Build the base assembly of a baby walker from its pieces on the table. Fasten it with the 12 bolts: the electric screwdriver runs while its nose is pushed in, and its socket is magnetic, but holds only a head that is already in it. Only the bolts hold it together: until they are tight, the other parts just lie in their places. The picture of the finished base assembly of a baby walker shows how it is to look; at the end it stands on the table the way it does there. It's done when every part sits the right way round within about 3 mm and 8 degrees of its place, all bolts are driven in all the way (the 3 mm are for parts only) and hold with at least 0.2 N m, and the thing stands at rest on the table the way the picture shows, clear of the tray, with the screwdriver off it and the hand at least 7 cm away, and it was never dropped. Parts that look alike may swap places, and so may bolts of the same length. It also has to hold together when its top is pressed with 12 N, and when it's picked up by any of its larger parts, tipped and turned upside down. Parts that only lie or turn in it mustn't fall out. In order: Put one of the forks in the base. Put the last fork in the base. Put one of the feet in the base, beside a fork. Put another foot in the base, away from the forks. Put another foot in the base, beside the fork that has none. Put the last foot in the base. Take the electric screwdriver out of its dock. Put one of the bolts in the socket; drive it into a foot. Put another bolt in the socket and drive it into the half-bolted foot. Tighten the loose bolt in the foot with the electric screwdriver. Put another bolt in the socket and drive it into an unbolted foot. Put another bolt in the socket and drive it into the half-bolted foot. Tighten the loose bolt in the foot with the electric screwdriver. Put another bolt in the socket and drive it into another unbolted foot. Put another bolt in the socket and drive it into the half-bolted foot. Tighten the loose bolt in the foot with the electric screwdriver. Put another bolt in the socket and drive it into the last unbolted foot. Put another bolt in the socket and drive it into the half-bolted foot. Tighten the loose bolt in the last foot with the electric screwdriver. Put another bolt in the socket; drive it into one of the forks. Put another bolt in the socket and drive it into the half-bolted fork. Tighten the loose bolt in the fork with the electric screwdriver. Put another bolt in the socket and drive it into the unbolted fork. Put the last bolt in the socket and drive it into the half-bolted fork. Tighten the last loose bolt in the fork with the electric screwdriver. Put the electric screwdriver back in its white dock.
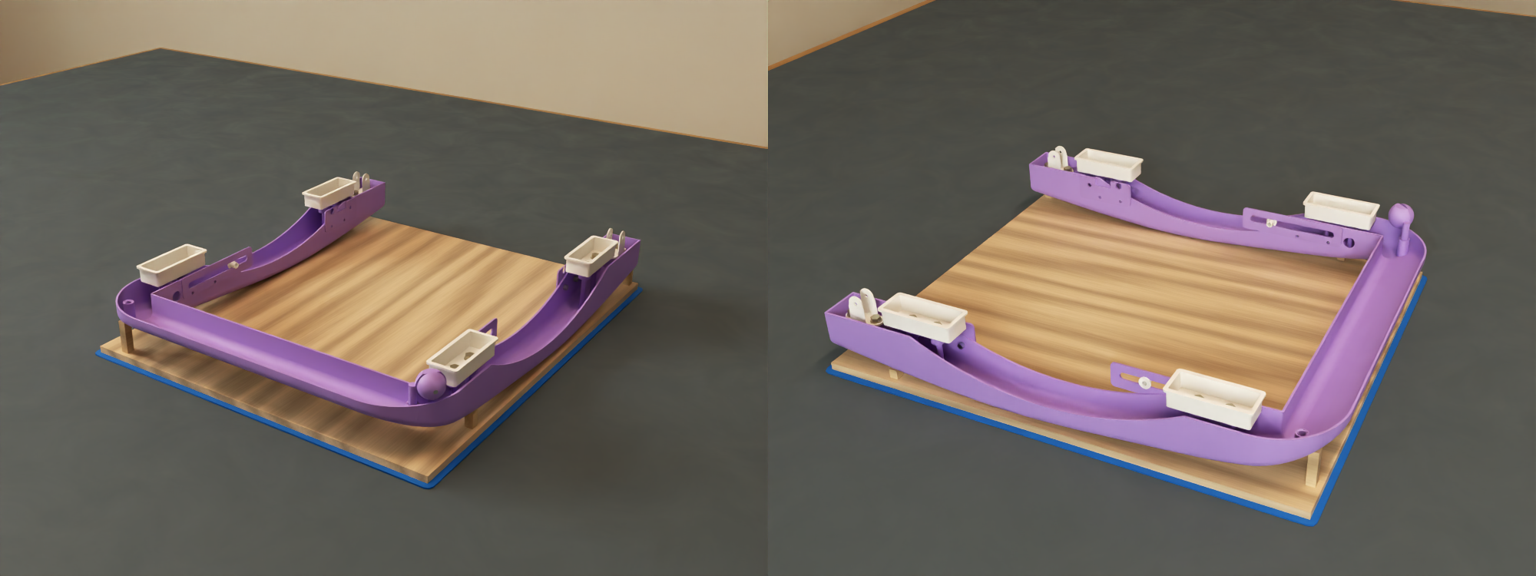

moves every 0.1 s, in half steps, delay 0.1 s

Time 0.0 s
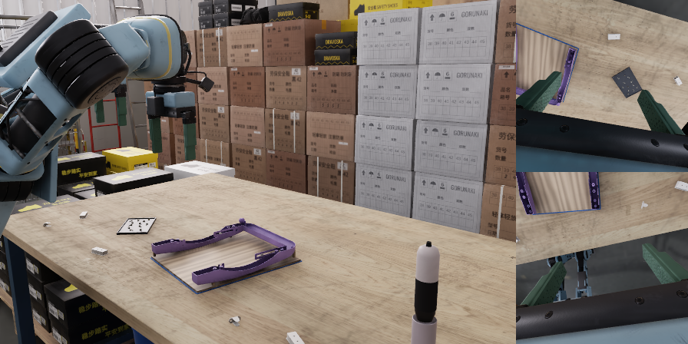C513 R453548504500600501569500427110e436501429 L401539578500600500432500573110e344515620

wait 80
R500494500 L500494500
R500482500e491476499 L499480498e512504498
R499464498e487454499 L497464499502500499500
R497450499501500497500e486438497 L497452499
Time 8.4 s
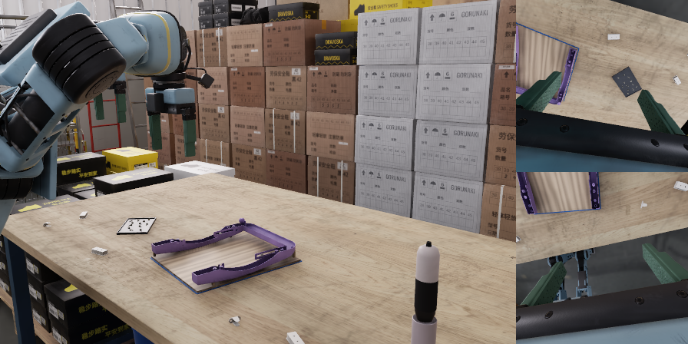C513 R453543504500600501569500427110e435496429 L401535578500600500432500573110e345514619

R497444499e487432499 L498444501
R500442500e489428500 L500442500e497448493
R500448500e494430500 L500448500e495452493
R501460502e498438501 L502460499e496460495
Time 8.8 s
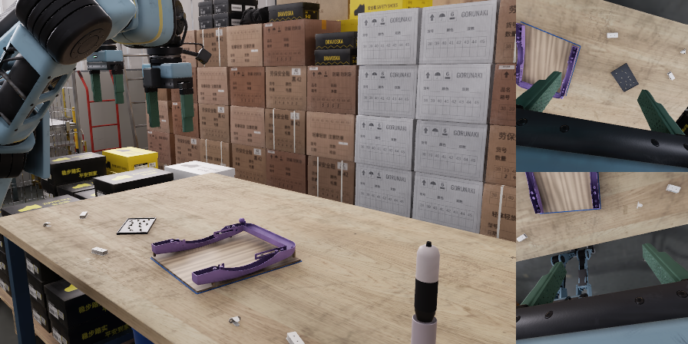C513 R453531504501600501569500427110e431482429 L400522578500600501432500573110e344502617

R503476501e503456501 L503478501
R503496501499500503500 L503496503498500501500
hold
L501504502
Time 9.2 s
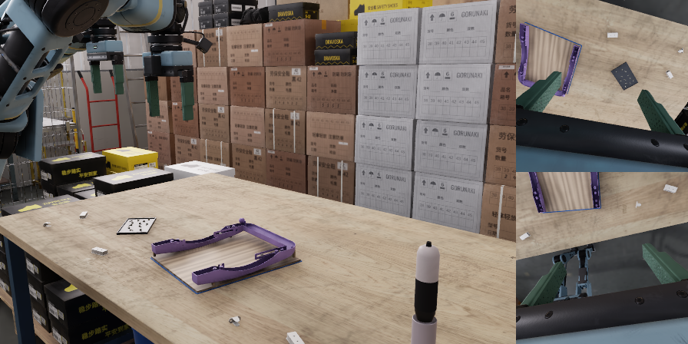C513 R453529504500600500569500427110e432476430 L401521578500600499432500573110e343499617

hold
hold
hold
hold
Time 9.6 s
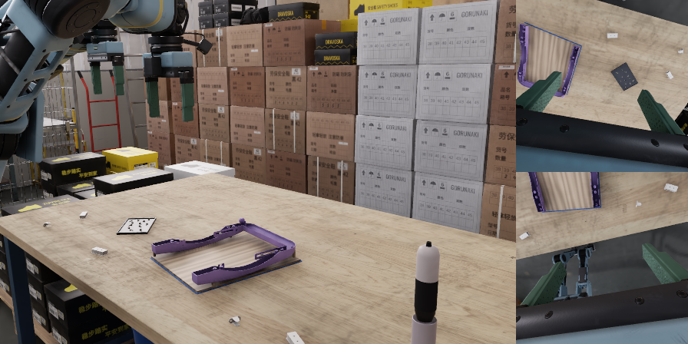C513 R453528504500600501569500427110e432476430 L401520578500600500432500573110e343499616

hold
hold
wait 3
R501500497
R505498492
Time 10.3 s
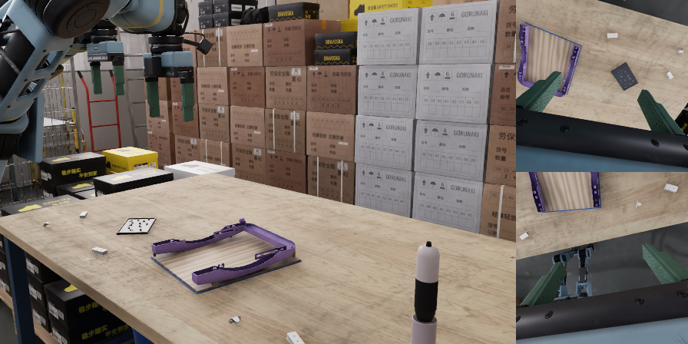C513 R453528504500600501569500427110e432476430 L401520578500600500432500573110e343499616

R509498486502500499500
R512498480e493504481
R513500473502500499500 Le504506500
R516498468503500497500e489512472
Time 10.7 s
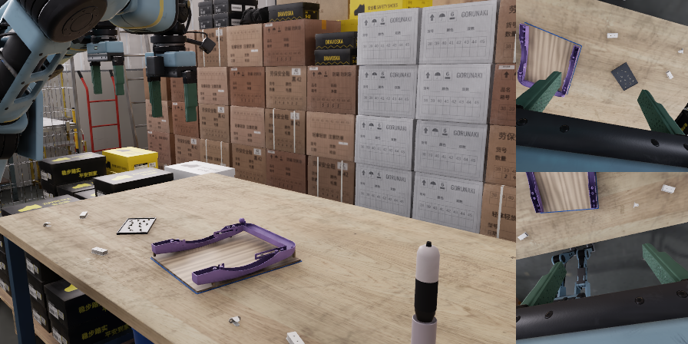C513 R456528500500600502569501427110e431477426 L401520578500600500432500573110e343499617

R521502464 Le502502499
R520506458502498499500e492530467
R521498455506496498500e485524461
R518510452504496500500e489532461
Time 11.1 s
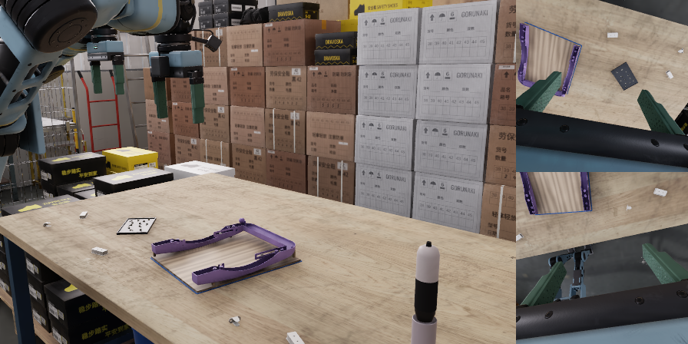C513 R460529491502600505570502428110e429483418 L401520578500600500432500573110e343500617

R520512452504496500500e491536461
R520518452504494500500e494540462
R517524455505492502500
R515528460505488502500e497550469
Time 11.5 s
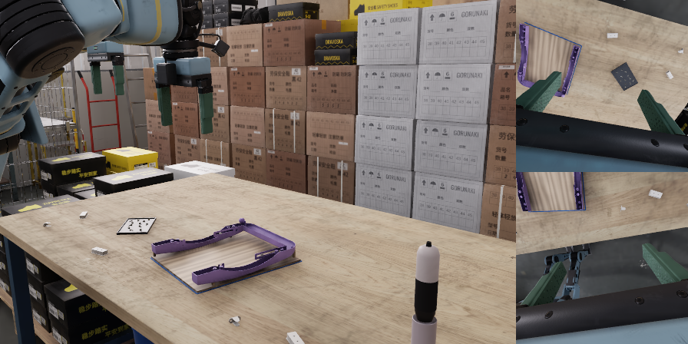C513 R465532481500600510573506432110e428493410 L401520578500600500432500573110e343499617

R512532465505486502500
R511534472505484502500
R509536479505482502500e508556482
R508540488506478504500e515560490
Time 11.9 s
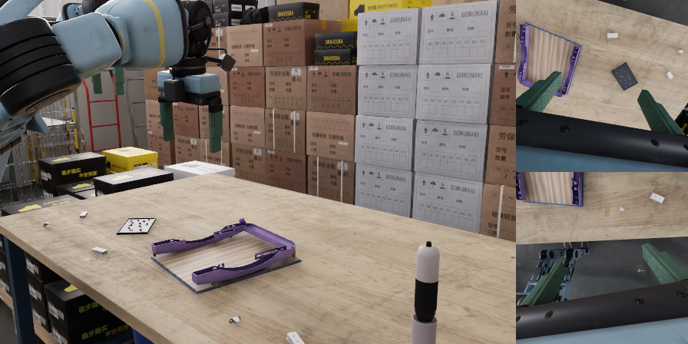C513 R467540475497599514580511442110e428505404 L401520578500600500432500573110e343500616

R507540497503476503500e520560497
R506540504503474501500e522556502
R503538514503472501500e523552508
R502536521503468501500e527548515
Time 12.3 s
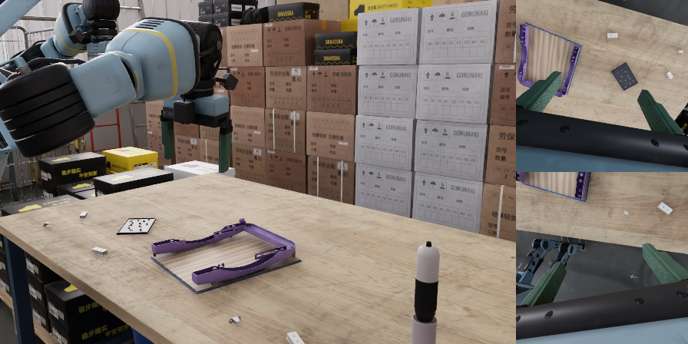C513 R469548476492598516590514459110e433516405 L401520578500600500432500573110e343499616

R501534525502468499500
R505522530500468496500
R502526533497466497500
R503516535499468496500
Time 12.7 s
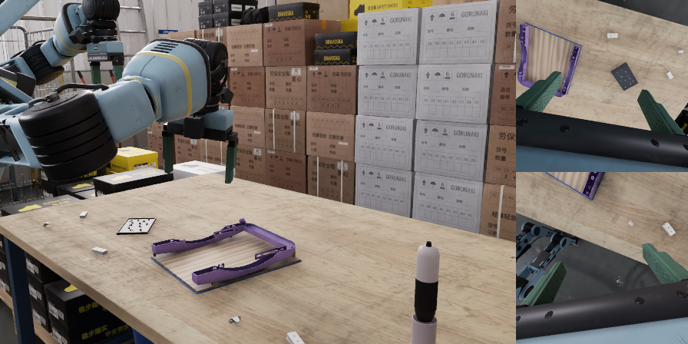C513 R469555482490599514598512483110e439525410 L401520578500600500432500573110e343499617

R501512536498468494500e529520532
R500508534495470493500e527508532
R502504533495470491500
R501506532495472493500e525504531
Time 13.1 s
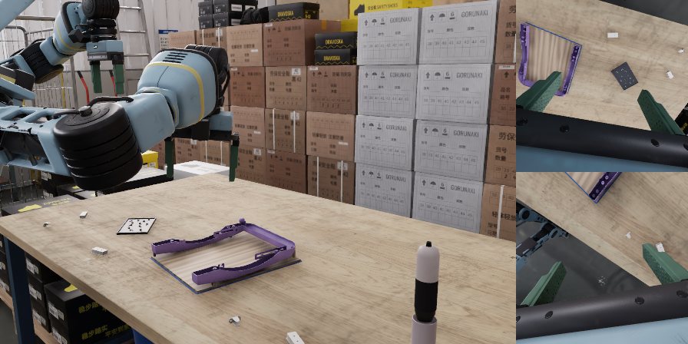C513 R469557490492599509600507506110e445529418 L401520578500600500432500573110e343499617

R503500529495476493500
R503494525495478491500e519494527
R500494523495480493500
R501496519495482493500e512492521
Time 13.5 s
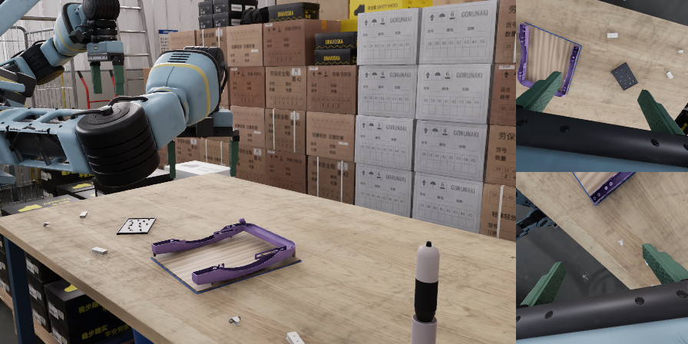C513 R469556495496600504597503523110e449528424 L401520578500600500432500573110e343499617

R501498515496486495500
R502496512496490495500
R501500508497492497500e506494510
R500498506
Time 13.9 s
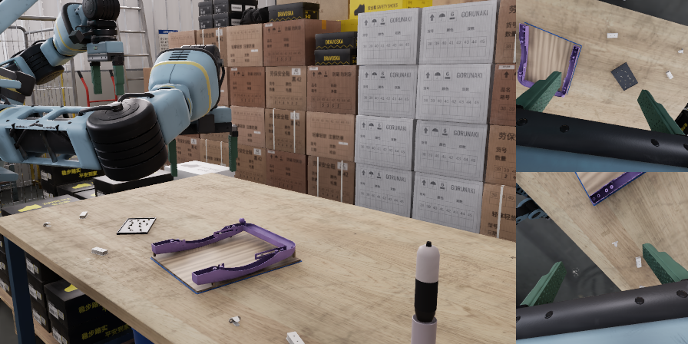C513 R470556498500600501595500532110e451527427 L401520578500600500432500573110e343499617

R501498502500498500500
hold
hold
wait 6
R499506498500500500460
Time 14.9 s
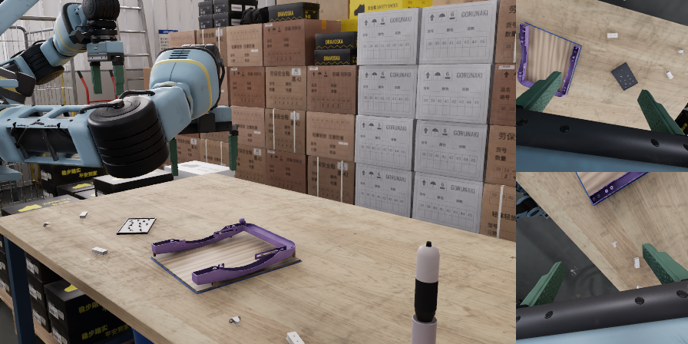C513 R470556498500600501595500532110e451526428 L401520578500600500432500573110e343499617

R505530492500500500460
R513556482500500500460
R518578474499500498469
R519592471
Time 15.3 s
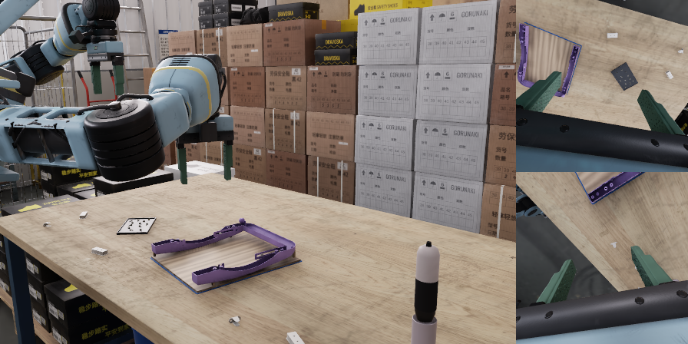C513 R471564496500600501595500532066e449528423 L401520578500600500432500573110e343499617

R520596469
R521596466
R524596467
R523596470
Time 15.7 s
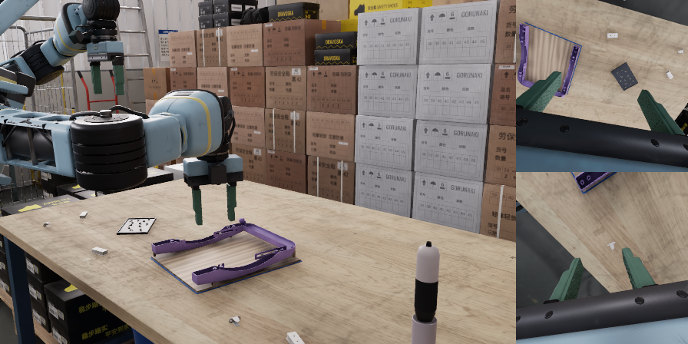C513 R476585489500600500595500532056e445531418 L401520578500600500432500573110e343499617

R522596472
R519594471
R518590474
R517584476
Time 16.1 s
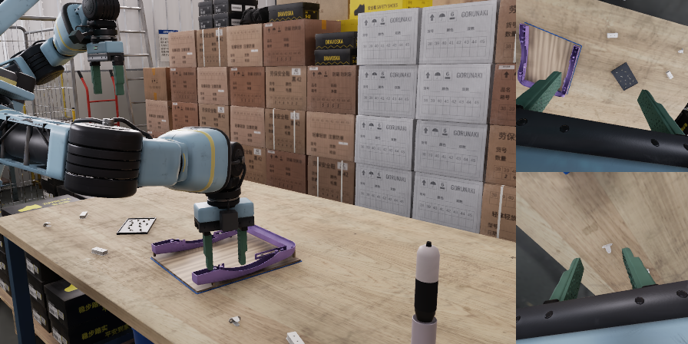C513 R481606483500600500595500532056e444534417 L401520578500600500432500573110e343499617

R514568480
R511546485
R506522493
hold
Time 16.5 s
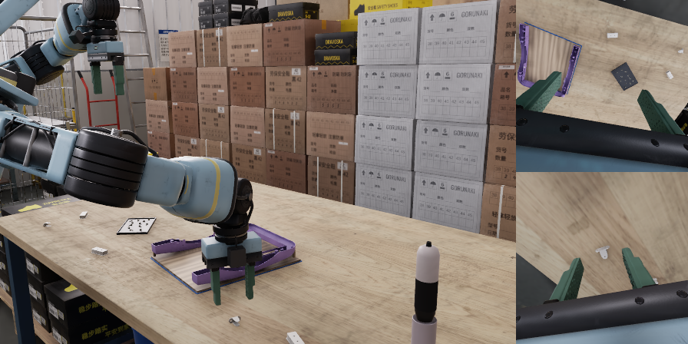C513 R484619479500600500595500532056e445536418 L401520578500600500432500573110e343499617

hold
hold
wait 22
R500504500500498500497
R498516501500492500500
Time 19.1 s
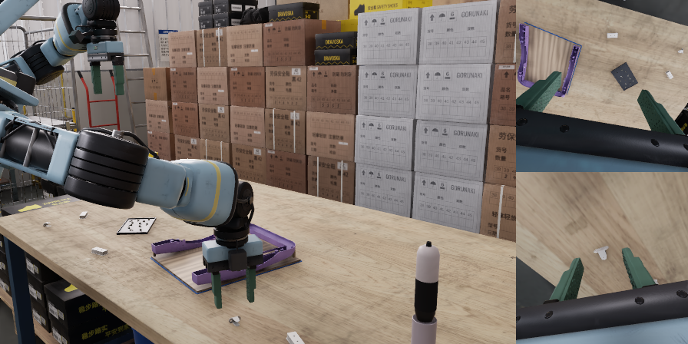C513 R484619479501600500595499532055e445536418 L401520578500600500432500573110e343499617

R499528503500488500497
R499532503500488500500
R499530503500490500497
R499528503
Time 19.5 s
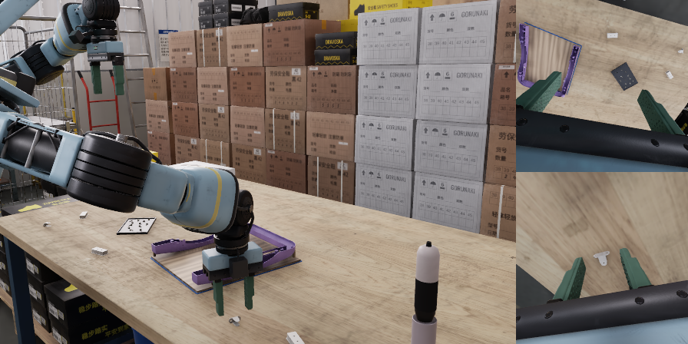C513 R484625479500600500592500540047e446539420 L401520578500600500432500573110e343499617

R500524500500498500497
R500514500
R500504500500500500497
hold
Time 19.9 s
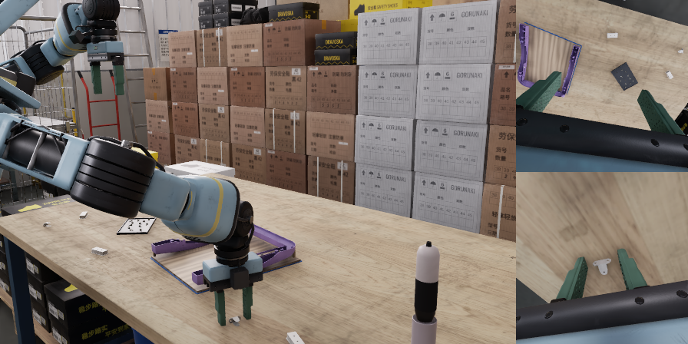C513 R483629480500600500591500541041e446540421 L401520578500600500432500573110e343499617

R500500500500500500497
hold
R500500500500500500497
hold
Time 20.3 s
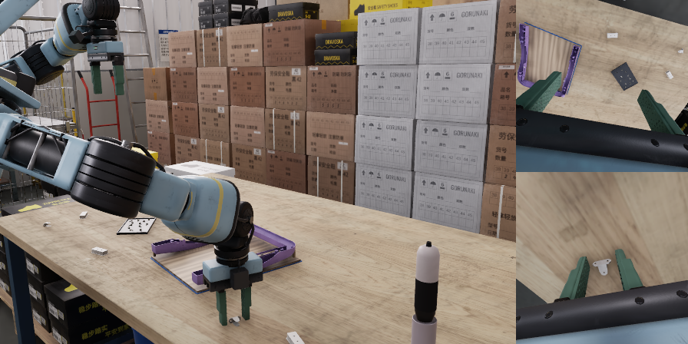C513 R484629479500600500591500541035e446540421 L401520578500600500432500573110e343499617

R500500500500500500497
hold
R500500500500500500497
hold
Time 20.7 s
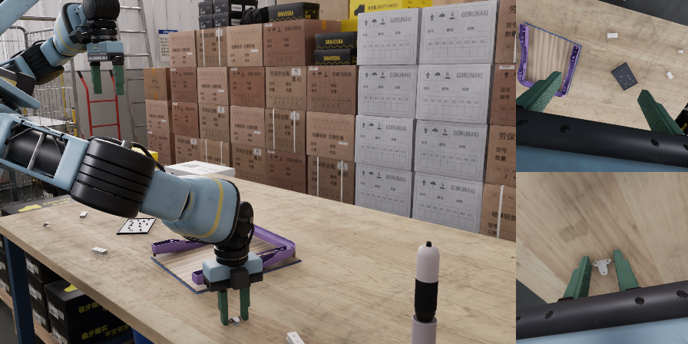C513 R484629479500600500591500541029e446540421 L401520578500600500432500573110e343499617

R500500500500500500497
hold
R500500500500500500497
hold
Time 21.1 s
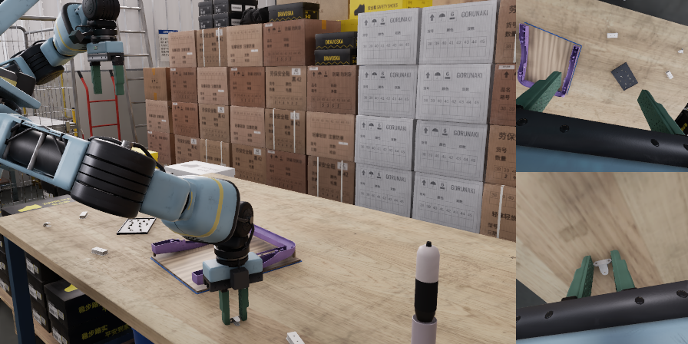C513 R484629479500600500591500541026e446540421 L401520578500600500432500573110e343499617

hold
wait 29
R500498500 L500502500500500500460
R497478503500504500500 L502520493499496496460e492498507
R493454509501508502500 L505544485495492493460e480494514
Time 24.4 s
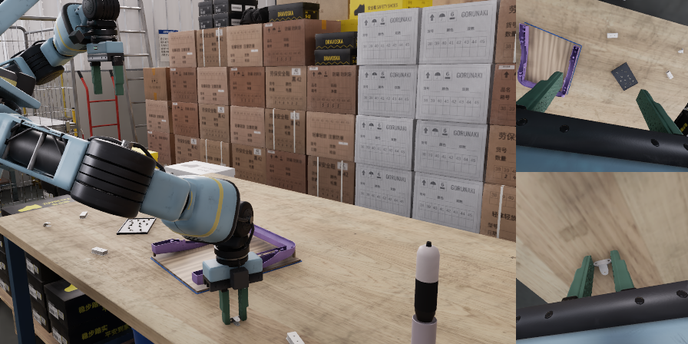C513 R483627480500600500591500540025e446539421 L401522578501600499431501572091e343499617

R476454526501522513500e503494501 L505566481492488490460e476500520
R454472548500542522500 L509584479491486488461
R439488558498552529500 L513598478489484489500
R448472565501554525500 L516580470490484485500e495542519
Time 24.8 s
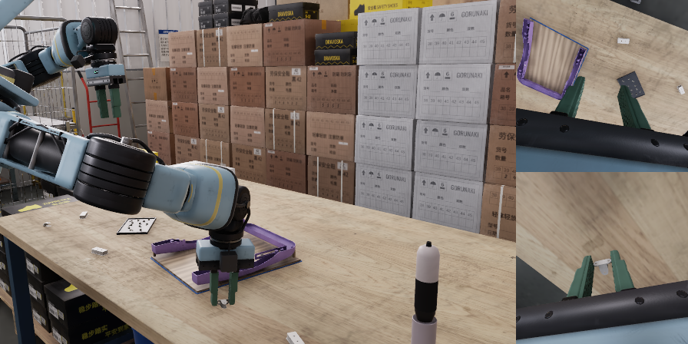C513 R475619489487599502598512515025e447540423 L403538573510599494424511564038e339504622

R443484563498554529500e516512526 L515596471489484487500e499560520
R443482563498552529500 L513594472491484486500
R446478566496552527500 L515588471490484485500
R443484563492552531500 L513594472490484485500
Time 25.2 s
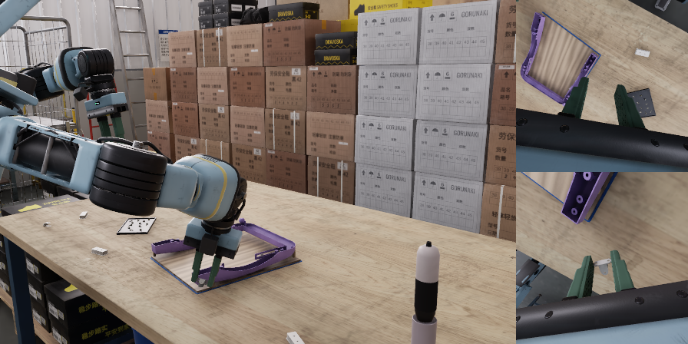C513 R463616502469595509591532475025e450543429 L407558566521597489419524553038e339517625

R444484562491550531500 L513596473490484485500
R447484563489550532500 L513596473491484486500
R447484563485548534500 L512590474491484486500
R447484563482546532500 L512580476491486486500
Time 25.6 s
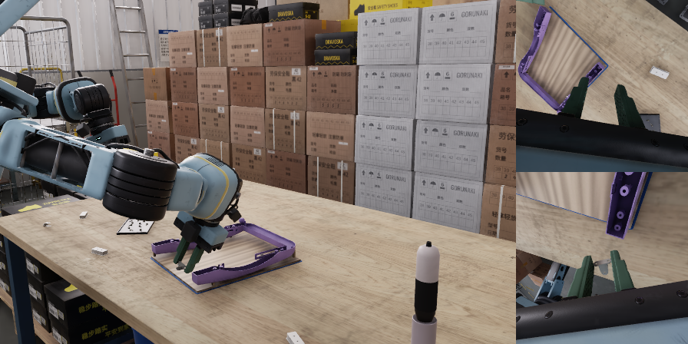C513 R451612516451586515566547441025e453547436 L409579561533593485416536541038e339531626

R445484564481546533500e510514537 L508564482492488490500
R445482564481544535500 L505546485495492493500
R446480561479542536500 L503524490498496494500
R446482559475542535500 L500508496499498498500
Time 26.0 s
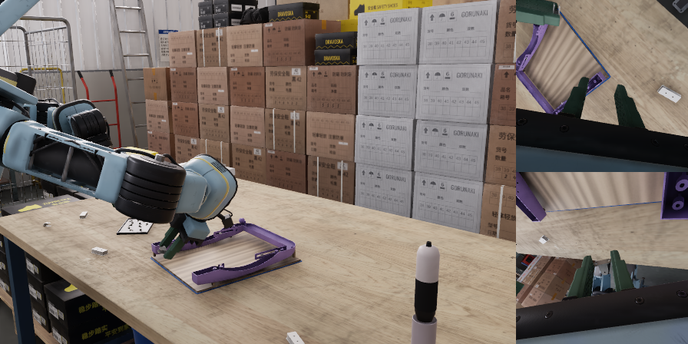C513 R438608529437574521529548418025e454551445 L411589557539591484416542534038e339540625

R444480562473540536500
R445480564472536539500
R447482563472534539500e502516544
R448482561470534539500
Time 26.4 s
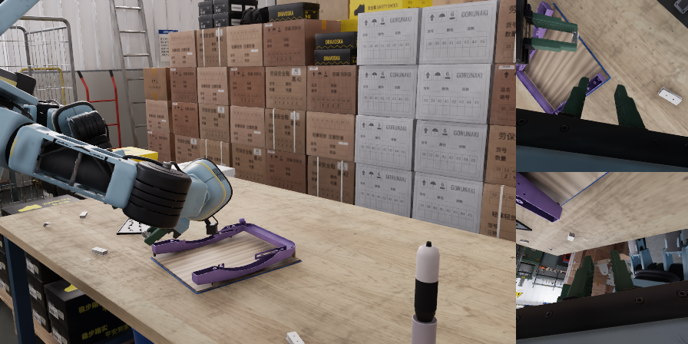C513 R426604543424560526493532405025e455555454 L411589557539591484416542534038e339539625

R449482558470532539500
R451486555471530537500
R462486547477524528500
R474488532484516521500 L500500500
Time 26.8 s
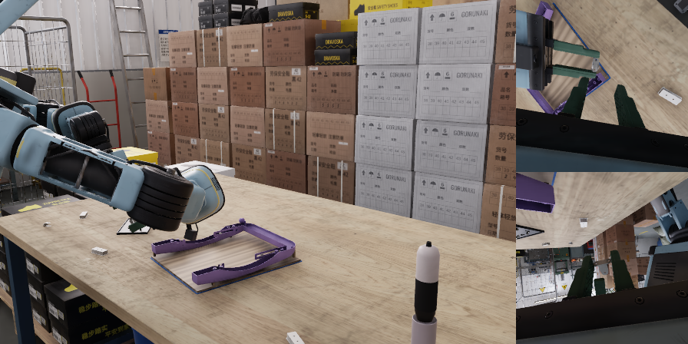C513 R416601554417545532467505406025e454559462 L411589557539591484416542534038e339539625

R485492516492510512500
hold
hold
R500500500
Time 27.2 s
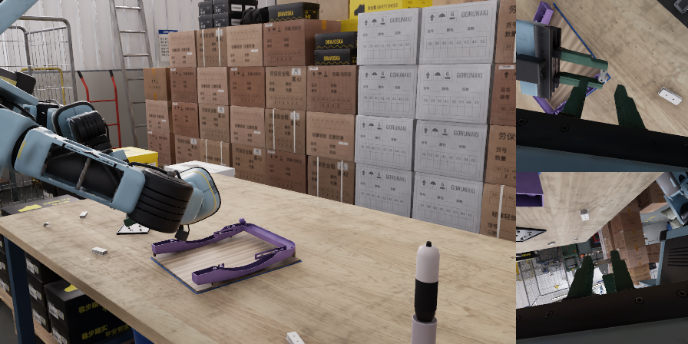C513 R414600556416542534463500407025e454560463 L411590557539591484416542534038e339539625

hold
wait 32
L500502500500500500497
L504514499
L507524497498500501497
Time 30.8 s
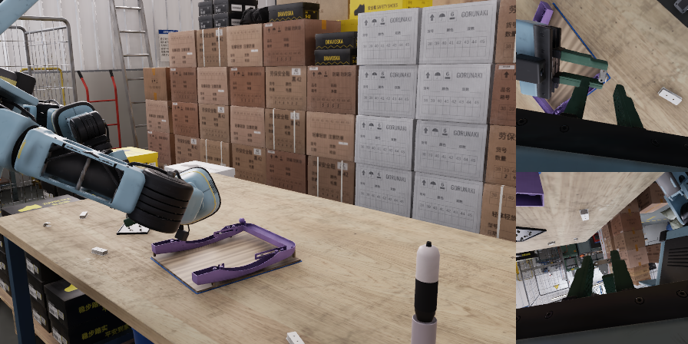C513 R414600556416542534463500407025e453560463 L411591557539591484416542534035e339540624

L509524496
L509520496500500500497
L509516496
L507512497500500500497
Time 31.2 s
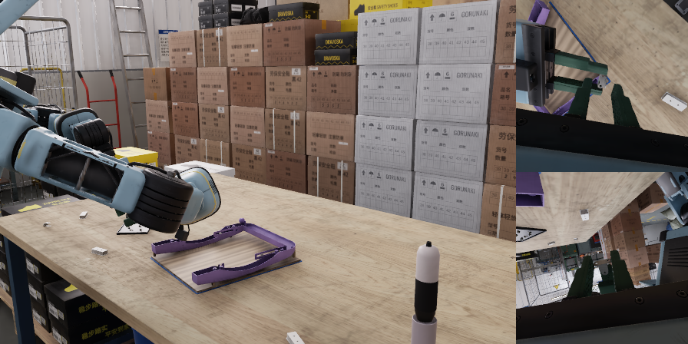C513 R414600556416542534463500407025e453560463 L413595557539591484416542534029e340543623

L504508499
hold
L500502500
L500500500499500498497
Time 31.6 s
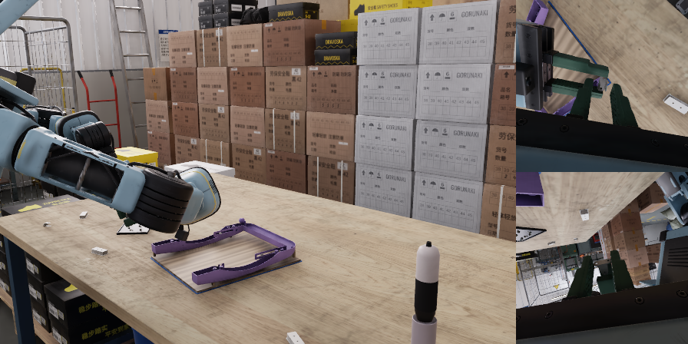C513 R414600556416542534463500407025e453560463 L414596556539591483416542534026e341544623

hold
L500500500500500500497
hold
L500500500500500500497
